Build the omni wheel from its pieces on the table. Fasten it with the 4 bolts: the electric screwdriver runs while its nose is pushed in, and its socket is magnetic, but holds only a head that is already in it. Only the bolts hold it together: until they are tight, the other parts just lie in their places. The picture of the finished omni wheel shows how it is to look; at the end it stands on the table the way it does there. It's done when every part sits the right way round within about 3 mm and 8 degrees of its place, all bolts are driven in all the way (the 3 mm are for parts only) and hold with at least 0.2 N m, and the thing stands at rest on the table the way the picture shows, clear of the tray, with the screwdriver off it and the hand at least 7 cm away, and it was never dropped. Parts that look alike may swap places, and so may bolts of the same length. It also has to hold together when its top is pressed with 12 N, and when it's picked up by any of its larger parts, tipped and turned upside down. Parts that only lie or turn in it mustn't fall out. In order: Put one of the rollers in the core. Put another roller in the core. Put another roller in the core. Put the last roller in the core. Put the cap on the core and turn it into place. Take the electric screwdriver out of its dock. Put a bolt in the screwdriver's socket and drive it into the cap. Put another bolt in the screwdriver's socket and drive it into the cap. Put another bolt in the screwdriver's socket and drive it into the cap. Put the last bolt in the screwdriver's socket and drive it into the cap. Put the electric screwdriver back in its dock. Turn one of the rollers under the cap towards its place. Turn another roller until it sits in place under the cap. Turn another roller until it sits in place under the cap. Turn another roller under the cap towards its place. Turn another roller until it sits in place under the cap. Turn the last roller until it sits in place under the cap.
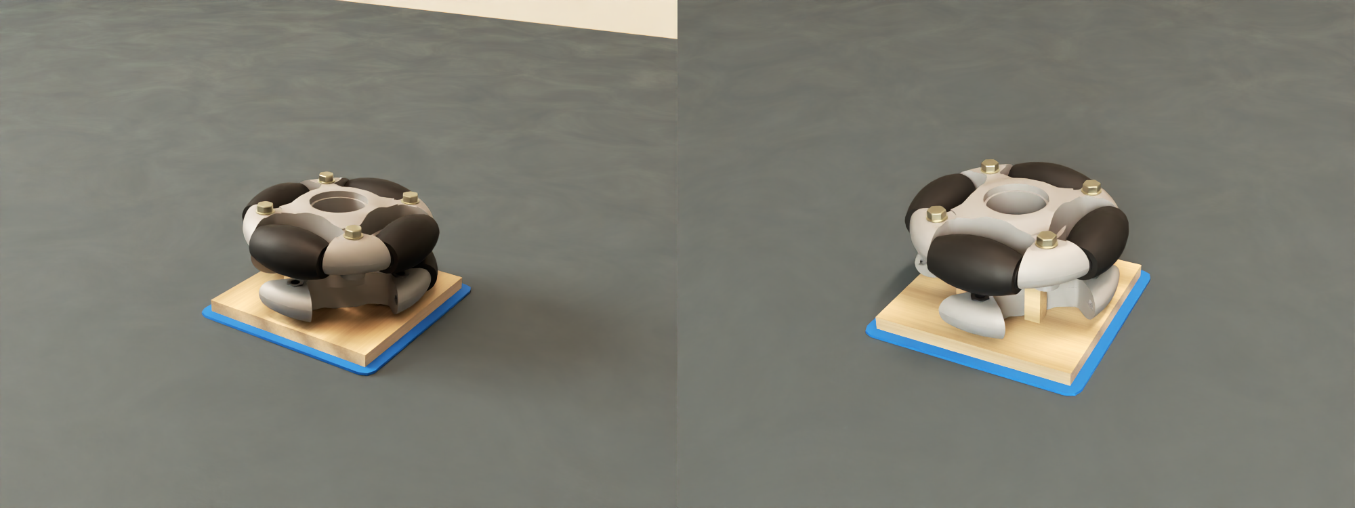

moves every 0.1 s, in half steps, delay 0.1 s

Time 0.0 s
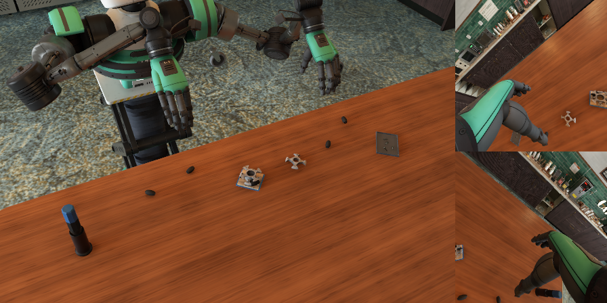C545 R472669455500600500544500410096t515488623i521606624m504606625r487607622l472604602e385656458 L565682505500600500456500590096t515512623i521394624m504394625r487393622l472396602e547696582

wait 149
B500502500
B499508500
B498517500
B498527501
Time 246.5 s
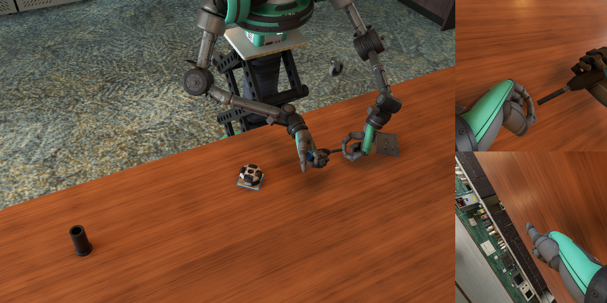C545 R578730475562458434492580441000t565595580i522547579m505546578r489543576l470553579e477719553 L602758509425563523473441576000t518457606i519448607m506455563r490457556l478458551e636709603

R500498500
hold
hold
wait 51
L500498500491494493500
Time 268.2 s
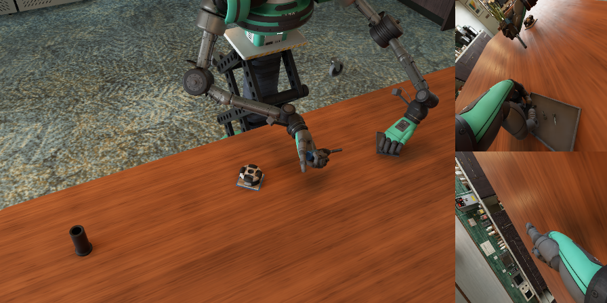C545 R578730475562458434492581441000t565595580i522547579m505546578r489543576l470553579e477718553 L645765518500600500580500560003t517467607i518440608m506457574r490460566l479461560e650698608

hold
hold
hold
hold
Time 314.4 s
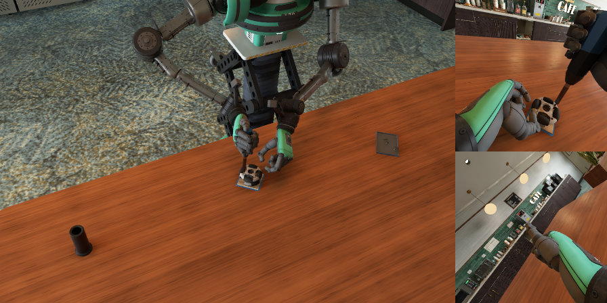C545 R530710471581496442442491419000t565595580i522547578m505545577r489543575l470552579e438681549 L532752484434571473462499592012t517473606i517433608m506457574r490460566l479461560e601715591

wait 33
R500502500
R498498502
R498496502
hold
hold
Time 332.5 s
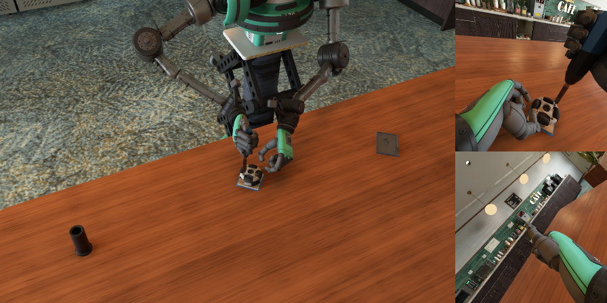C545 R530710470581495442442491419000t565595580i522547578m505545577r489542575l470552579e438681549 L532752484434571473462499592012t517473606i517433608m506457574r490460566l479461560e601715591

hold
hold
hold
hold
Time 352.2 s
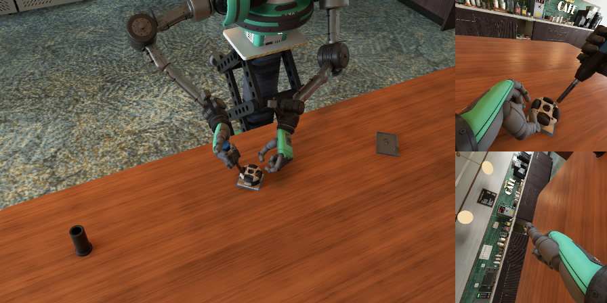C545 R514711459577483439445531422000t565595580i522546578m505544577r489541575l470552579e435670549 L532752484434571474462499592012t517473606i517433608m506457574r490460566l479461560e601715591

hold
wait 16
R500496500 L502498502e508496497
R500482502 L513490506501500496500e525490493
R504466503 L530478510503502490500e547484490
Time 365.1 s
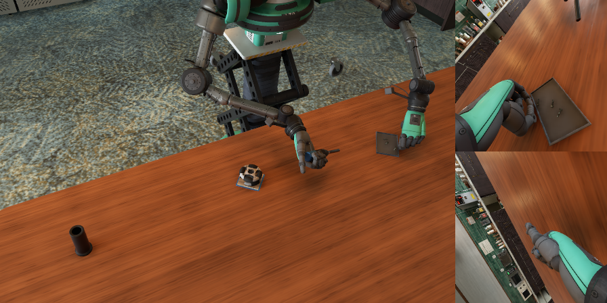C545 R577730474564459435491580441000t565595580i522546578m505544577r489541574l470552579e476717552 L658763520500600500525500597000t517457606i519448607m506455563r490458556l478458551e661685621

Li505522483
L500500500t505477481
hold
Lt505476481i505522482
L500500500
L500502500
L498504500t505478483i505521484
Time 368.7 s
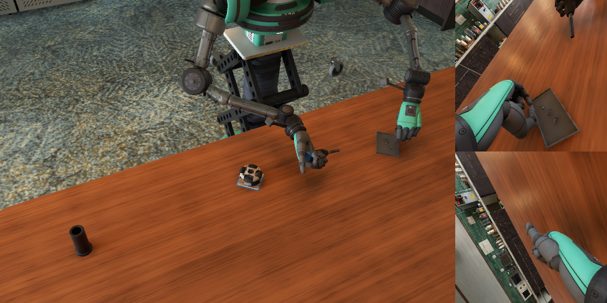C545 R577730474564459435491580441000t565595580i522546578m505544577r489541574l470552579e476717552 L652751521500600500525500597001t517465606i518441608m507457574r490460565l479461557e664681625

Lr500500501l500500502
hold
hold
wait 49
L498498498500512500500
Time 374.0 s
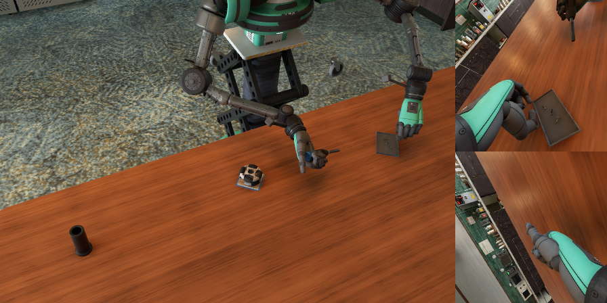C545 R577730474564459435491580441000t565595580i522546578m505544577r489541574l470552579e476717552 L652750521500600500525500597005t517468607i518438608m507457574r490460566l478461560e664681626

L496498499500530500500
L496496497500546500500
L495496495498556502500
L495496495500560502500
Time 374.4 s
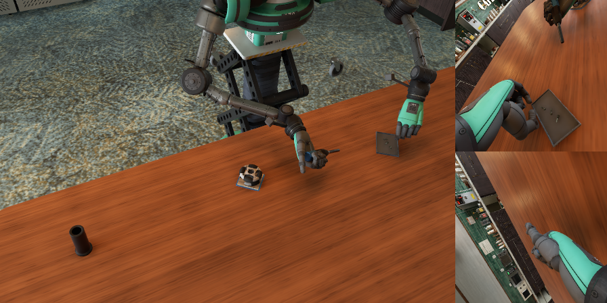C545 R577730474564459435491580441000t565595580i522546578m505544577r489541574l470552579e476717552 L651750521500600500548500588005t517468607i518438608m507457574r490460566l478461560e663682621

L496498497500562500500
L496496497500562500500
L496498497500562500500e480500440
L496498497500562500500
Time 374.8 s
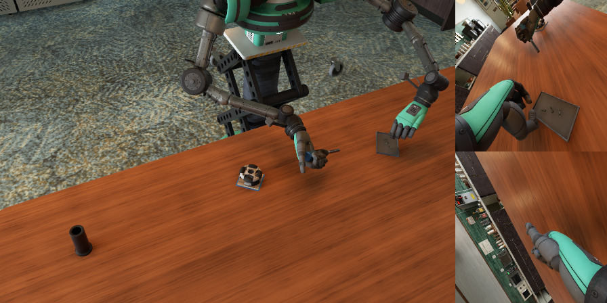C545 R577730474564459435491580441000t565595580i522546578m505544577r489541574l470552579e476717552 L650750520499600500581501558005t517468607i518438608m507457574r490460566l478461560e659684610

L496500499500560500500
L496506497500548500500
L496516499500530498500
L496514501500514498500
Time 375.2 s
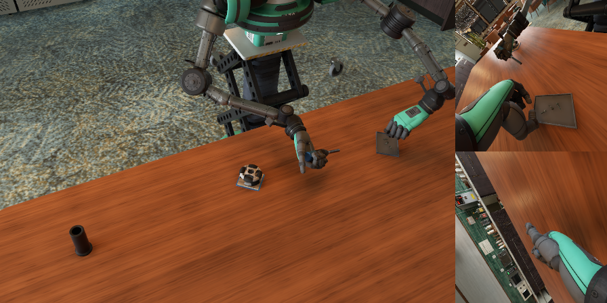C545 R577730474564459435491580441000t565595580i522546578m505544577r489541574l470552579e476717552 L649751519499600500597501523005t517468607i518438608m507457574r490460566l478461560e653684598

hold
L500500500
hold
hold
hold
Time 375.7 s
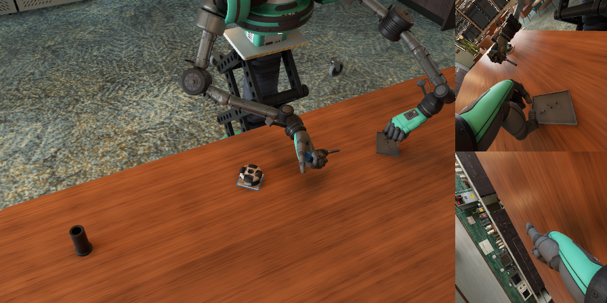C545 R577730474564459435491580441000t565595580i522546578m505544577r489541574l470552579e476717552 L649752519500600500598500520005t517468607i518438608m507457574r490460566l478461560e652684598

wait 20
Lt500499500i500501500
L500508500
L500522500
L500536500
L500544500500502500500i500501500
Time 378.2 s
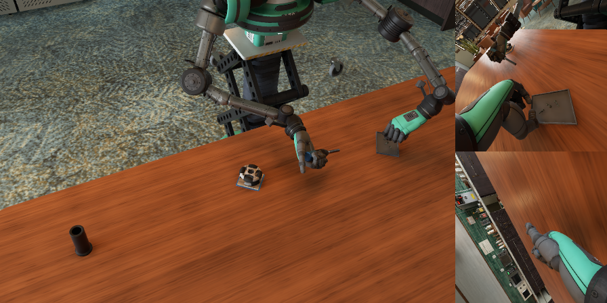C545 R577730474564459435491580441000t565595580i522546578m505544577r489541574l470552579e476717552 L649755519500600500598501520004t517467607i518439608m507457574r490460566l478461560e651686596

L502542500t500499499i500502499
L502532500i500501500
L502524500
L502518500
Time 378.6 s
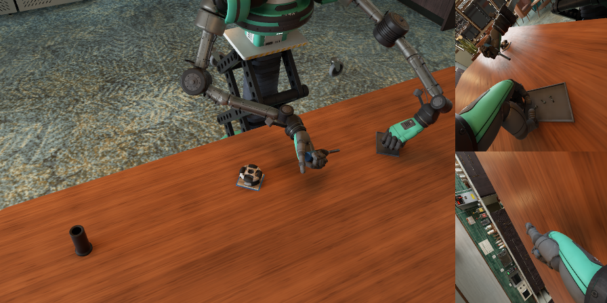C545 R577730474564459435491580441000t565595580i522546578m505544577r489541574l470552579e476717552 L650763519499600500598501519003t517466606i518440608m507457574r490460566l478461560e646688592

L500510500
Lt500500501
L500500500500494500500
L500502500500486500500
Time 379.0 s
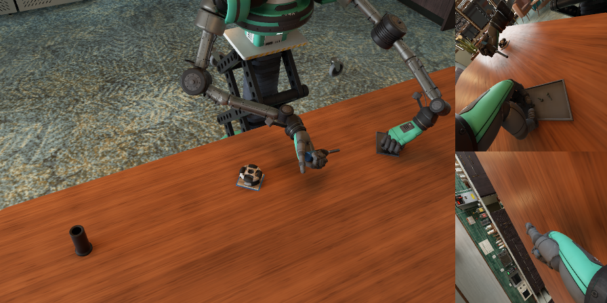C545 R577730474564459435491580441000t565595580i522546578m505544577r489541574l470552579e476717552 L650765519500600500598501520002t517466606i518440608m507457574r490460566l478461560e646688592

L498502500500480500500t500501500e518502526
L498502500500478500500
L498502502500484500500
hold
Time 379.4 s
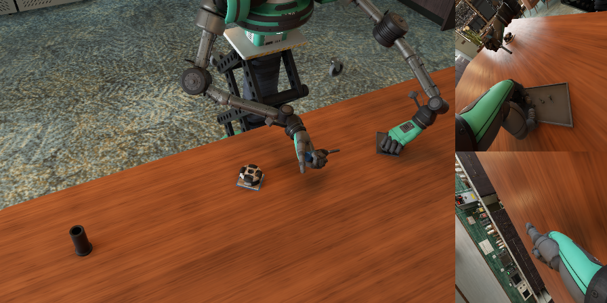C545 R577730474564459435491580441000t565595580i522546578m505544577r489541574l470552579e476717552 L649765519500600500594500533003t517466606i518440608m507457574r490460566l478461560e649689597

hold
Li500499500
hold
Lt500499500i500501500
Lt500495500i500504500
L500502500
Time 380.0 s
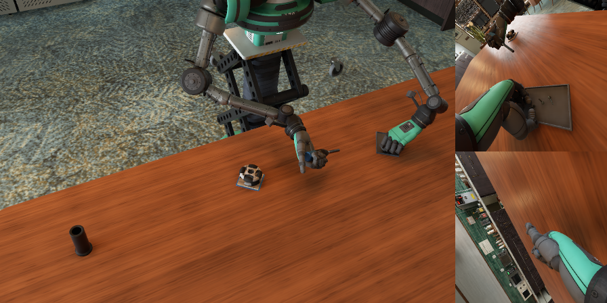C545 R577730474564459435491580441000t565595580i522546578m505544577r489541574l470552579e476717552 L649765519500600500594500534001t517465606i518441607m507457574r490460566l478461560e649689597

Li500504500
L500496500i500504501
Lt500499500i500504501
L500502500t500499500i500505500
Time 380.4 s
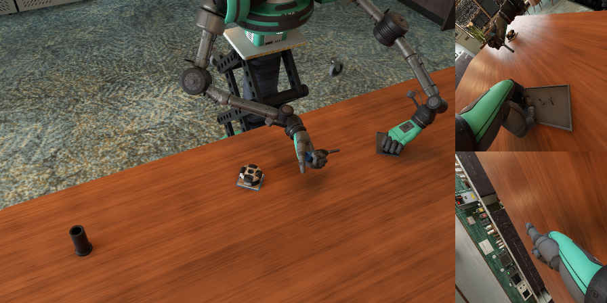C545 R577730474564459435491580441000t565595580i522546578m505544577r489541574l470552579e476717552 L649765519500600500594500534000t517461606i519446608m507457574r490460566l478461560e649689597

Lt500497500
Lt500499500i500501500
Lt500498499i500502499m500500499
Lt501496497i501504497m500500497r500500497l501500498
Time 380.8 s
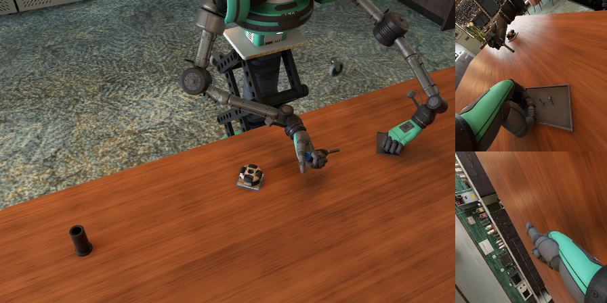C545 R577730474564459435491580441000t565595580i522546578m505544577r489541574l470552579e476717552 L649765519500600500594500534000t517461607i519447608m507457574r490460566l478461560e649689597

Lt501494496i501506496
Lm500500497r500500497l501500497
L500500502t500495497i501505497m500500497r500500497
L500496502t500496498i501504498m500500497r500500497l500500498
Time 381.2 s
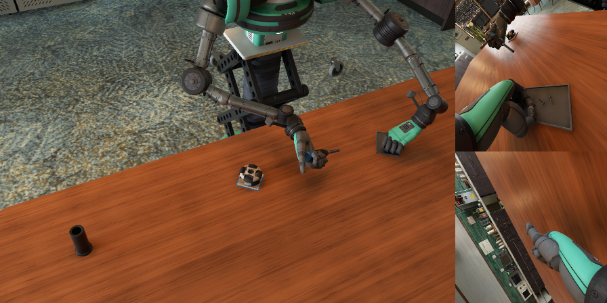C545 R577730474564459435491580441000t565595580i522546578m505544577r489541574l470552579e476717552 L649765519500600500594500534000t518461605i519448607m507457570r490460563l479461557e649689597

L500492500m500500497r500500497l500500498
L498486500i501505498m500500497r500500497l500500498
L500480500t501496498m500500497l500499498
L500476502t501495498i501505497m500500497r500499498l500499498
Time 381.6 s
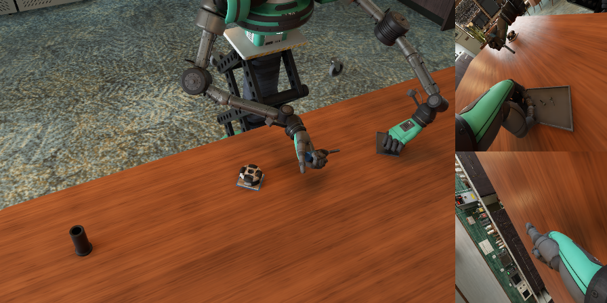C545 R577730474564459435491580441000t565595580i522546578m505544577r489541574l470552579e476717552 L649763519500600500594500534000t518461606i519448608m507456567r490460559l479460554e650688598

L500482502t501494497r500499498l500499498
Lm500499498l500499498
Lm500499498r500499498
hold
Lm500499499r499499499l500499499
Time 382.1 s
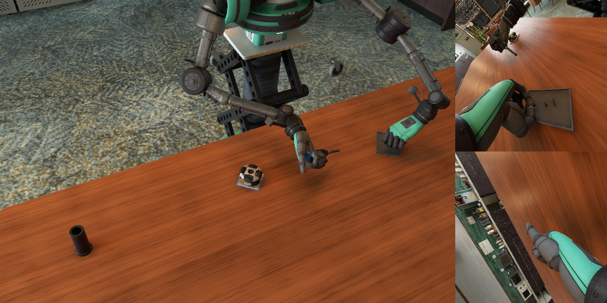C545 R577730474564459435491580441000t565595580i522546578m505544577r489541574l470552579e476717552 L649761519500600500594500534000t518460606i520448608m507455563r490458556l478459551e651688599

Lr499499499
L498498498500494500500t501493496i501507495
L492498497500478502500t501492496i501508495
L484500498503460504500t501492495r500499500
L480498499503446504500t501491495i500509494e527500555
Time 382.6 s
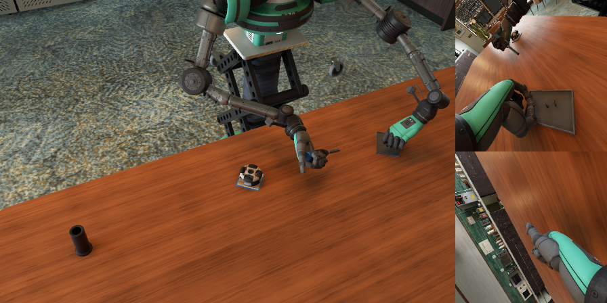C545 R577730474564459435491580441000t565595580i522546578m505544577r489541574l470552579e476717552 L648761518499600500590501544000t518460606i520448608m507455563r490458556l478458551e653689604

L477496497503438504500
L475496497503436504500
L473496495503434504500
L473496495503434504500
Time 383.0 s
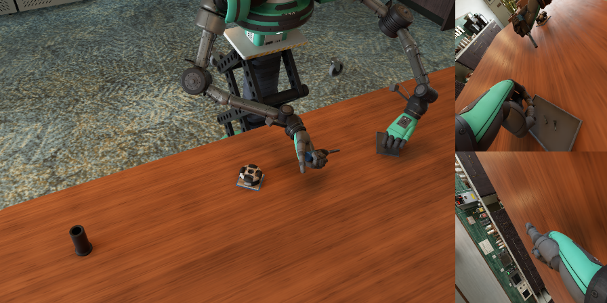C545 R577730474564459435491580441000t565595580i522546578m505544577r489541574l470552579e476717552 L643760518496600502562501579000t518460606i520448608m507455563r490457556l478458551e659687614

L473498497503436506500
L473498497503436506500
L467498496501436508500
L453496494496440519500
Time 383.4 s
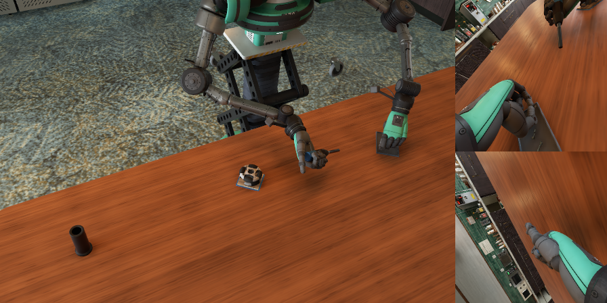C545 R577730474564459435491580441000t565595580i522546578m505544577r489541574l470552579e476717552 L637760517491600502519500598000t518460606i520448608m507455563r490457556l478458551e660686619

L438496492492444529500
L430498491491444536500
L428502491491446536500
L426504491491446536500
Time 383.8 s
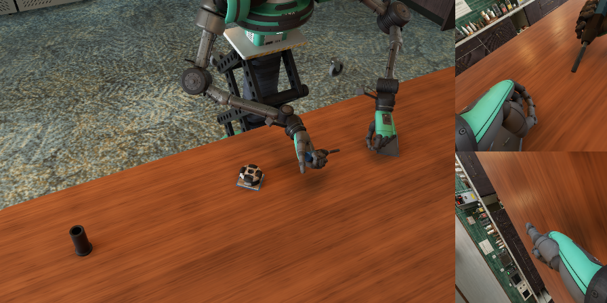C545 R577730474564459435491580441000t565595580i522546578m505544577r489541574l470552579e476717552 L624759514472595490477504597000t518460606i520448608m507455563r490457556l478458551e656695623

L426502491490446534500e455564514
L430498487490452532500
L439494484493462525500
L455490482496478513500
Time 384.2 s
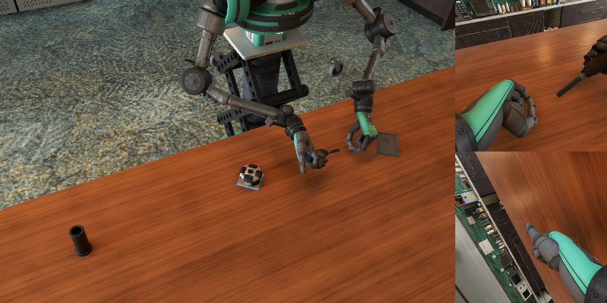C545 R577730474564459435491580441000t565595580i522546578m505544577r489541574l470552579e476717552 L608759511457586471444501583000t518460606i520448608m507455563r490457556l478458551e646708624

L467490482499492504500
L485494490
hold
hold
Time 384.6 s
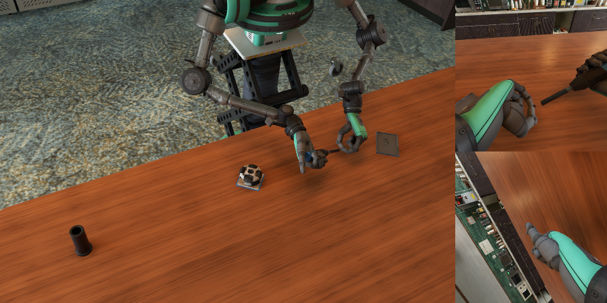C545 R577730474564459435491580441000t565595580i522546578m505544577r489541574l470552579e476717552 L603757508456584467439499579000t518460606i520448608m507455563r490457556l478458551e643710622

L500498500
hold
hold
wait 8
R507500505
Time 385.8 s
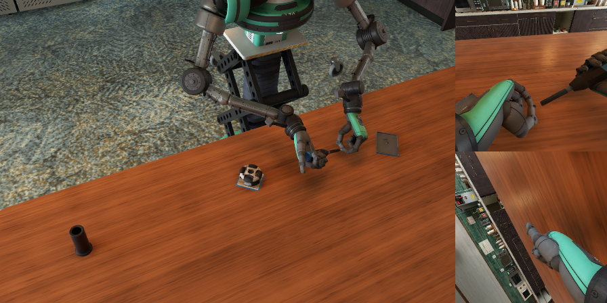C545 R577730474564459435491580441000t565595580i522546578m505544577r489541574l470552579e476717552 L603757508456584467439499579000t518460606i520448608m507455563r490457556l478458551e643710622

R513504508
R515504508
R511502507 L500498502
R507500505
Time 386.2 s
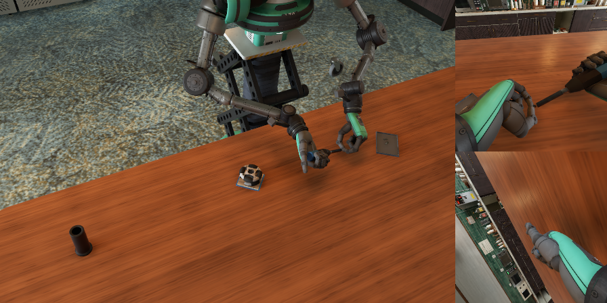C545 R580731475564459435491580441000t565595580i522546578m505544577r489541574l470552579e478718553 L603757508456584467439499579000t518460606i520448608m507455563r490457556l478458551e643710622

R504500503
R504500503
R507500505 Lt502491495
R507500505
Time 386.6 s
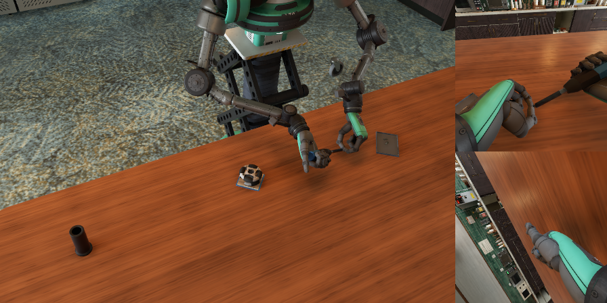C545 R581731476564459435491580441000t565595580i522546578m505544577r489541574l470552579e479718553 L603757508456584467439499579000t517460606i520448608m507455563r490457556l478458551e643710622

R507500505
R506500503
hold
hold
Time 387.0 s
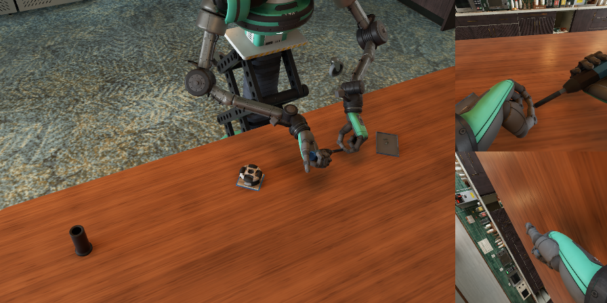C545 R581732476565459436491580441000t565595580i522546578m505544577r489541574l470552579e479718553 L603758508456584467439499579000t517460606i520448608m507455563r490457556l478458551e643710623

hold
R503500504
hold
R504502503
R507502505
hold
R505502505
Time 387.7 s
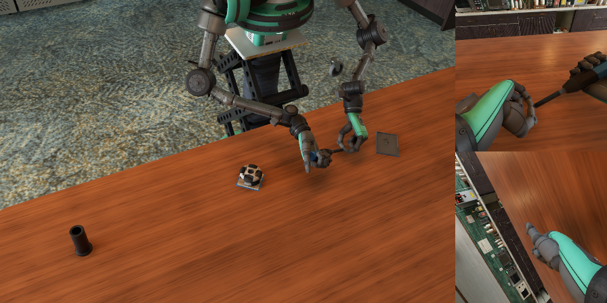C545 R582732476565459436491580441000t565595580i522546578m505544577r489541574l470552579e479719553 L604758509456584467439499579000t517460606i520448608m507455563r490457556l478458551e644710623

R505502505
hold
R505500505
hold
R505500505
hold
hold
R507502505 Lt503491496
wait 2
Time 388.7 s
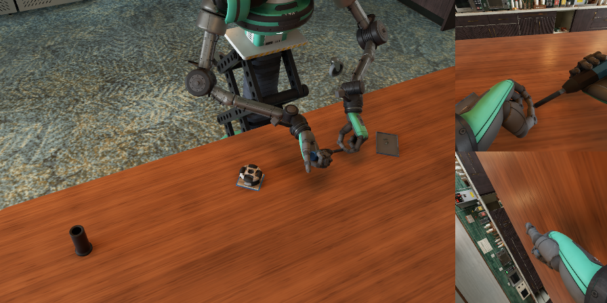C545 R582732476565459436491580440000t565595580i522546578m505544577r489541574l470552579e480719553 L604758509457584467439499579000t518460606i520448608m507455563r490457556l478458551e644710623

hold
R503500506
R498498502
R494498499
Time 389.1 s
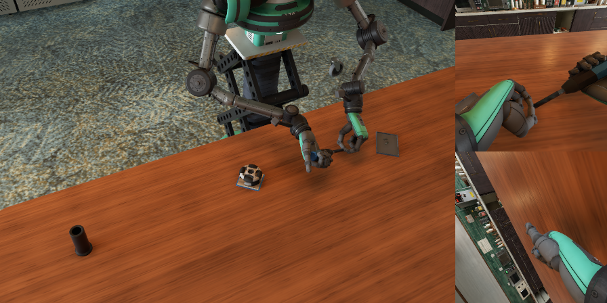C545 R582732476565459436491580440000t565595580i522546578m505544577r489541574l470552579e480719553 L604758509456584467439499579000t518460606i520448608m507455563r490457556l478458551e644710623

R492496497
R492496497
R494496499
hold
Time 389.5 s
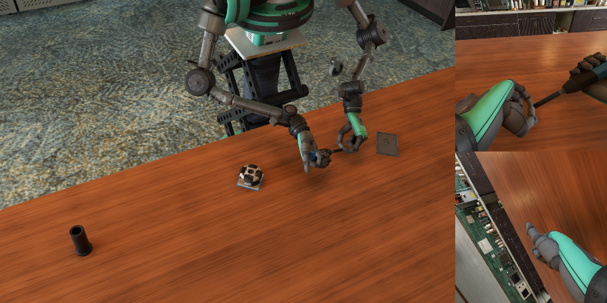C545 R581732476564459435491580441000t565595580i522546578m505544577r489541574l470552579e478718553 L603757508456584467439499579000t518460606i520448608m507455563r490457556l478458551e643710622

hold
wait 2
L500500500t501494497i501507496
Lt500498499i500502499
R502500500 Lt500501500i500499500
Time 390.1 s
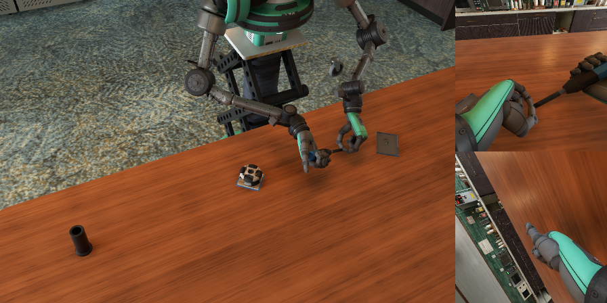C545 R580731476564459435491580441000t565595580i522546578m505544577r489541574l470552579e479719553 L603757508456584467439499579000t519460606i520448608m507455563r490457556l478458551e643710622

Lt500502500i500498500
Lt500503500i500497500
Lt500503500i500497500
Lt500506500i499493500m500501502r500501502l500501501
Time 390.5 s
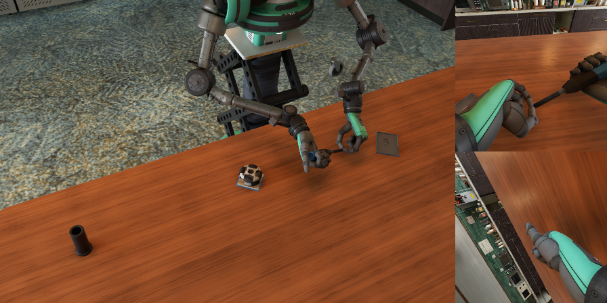C545 R581732476564459435491580441000t565595580i522546578m505544577r489541574l470552579e479719553 L603757508456584467439499579000t519462606i520446608m507455563r490457556l478458551e643710622

Lt500504500i499495500m500501506r500503503l500502503
Lt499502500r500502506l501502506
R498496500 Lm500500506r500500504l501501503
R496496499 Lm499500506r500500503
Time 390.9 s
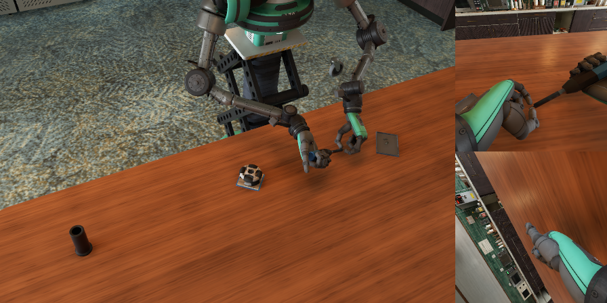C545 R581732476564459435491580441000t565595580i522546578m505544577r489541574l470552579e479719553 L603757508456584467439499579003t518466606i519441608m507456568r490459560l478460555e643710622

R494496497 Lr500500502l500500502
R494496497 Lr500500502
R493494495 Lr500500502
R491494493 Lm500500501r500500502l500500502
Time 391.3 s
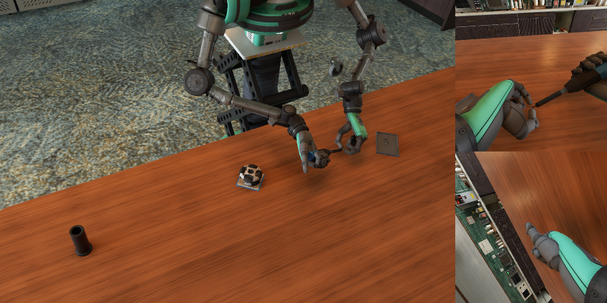C545 R579731475564459435491580441000t565595580i522546578m505544577r489541574l470552579e478718553 L603757508456584467439499579003t518466606i519440608m506456573r490459563l478460557e643710622

R489492491 Lr500500502
R487492492
Lr500501501l501501501
hold
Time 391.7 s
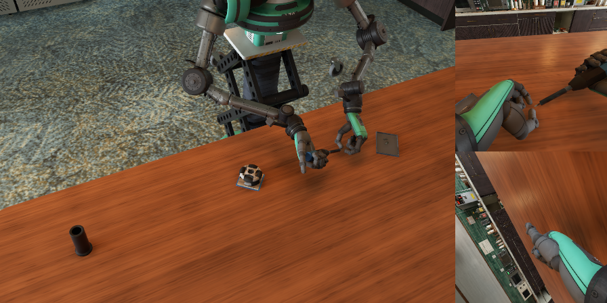C545 R577730473564459435491580441000t565595580i522546578m505544577r489541574l470552579e476717552 L603757508456584467439499579003t518466606i519440608m506456574r490459565l478460559e643710622

R500498500
hold
hold
hold
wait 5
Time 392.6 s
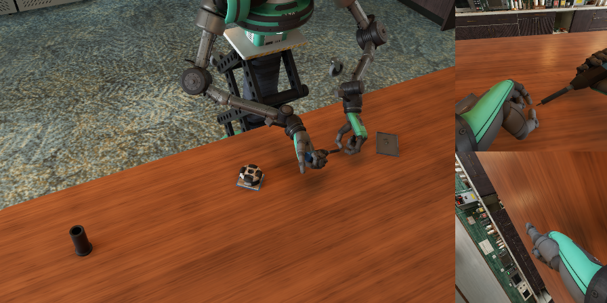C545 R577730473564459435491580441000t565595580i522546578m505544577r489541574l470552579e476717552 L603757508456584467439499579003t518466606i519440608m506456574r490460566l479461560e643710622

hold
hold
hold
hold
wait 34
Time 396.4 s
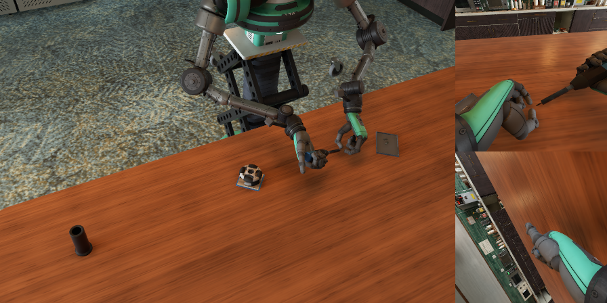C545 R577730473564459435491580441000t565595580i522546578m505544577r489541574l470552579e476717552 L603757508456584467439499579003t518466606i519440608m506456574r490460566l479461560e643710622

R496494501498500502500i500500499m500501499r500501499l501499498
R482484502492500513500i500500498
R466470504483500524500
R454456506474500534500i500500497m500500496r500500496e446466485
R446448507469500538500 L494500499i499499499
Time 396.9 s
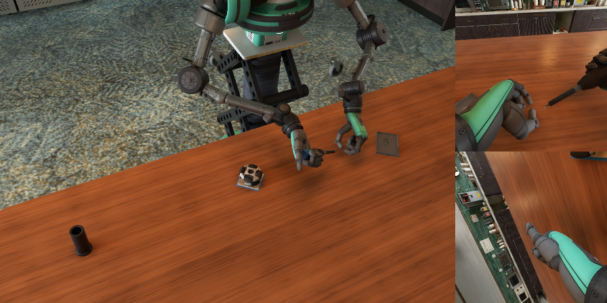C545 R572726474569461439482573434000t565595580i522546578m505545577r489542575l471552577e469713551 L603757508456584467439499579003t518466606i519440608m506456574r490460566l479461560e643710622

R443446510469498540500 L477498495498502502500
R445446509469498540500 L454494490499506504500t500501500i499498500
R447444509467500541500 L431490481497510504500i500499500
R447444511465500541500 L418486474495510507500t500502500i500498500e469512462
